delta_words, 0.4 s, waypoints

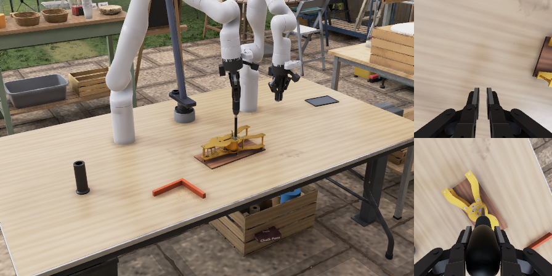R 106 611 1642, 13 99 0, 2 0 -100, 34. L 307 706 1872, 0 100 0, -73 0 -68, 11. Camera 876, 0 44 90, 100 1 0

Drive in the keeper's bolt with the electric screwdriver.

R left 1 down 2 tipaway 0 close 9
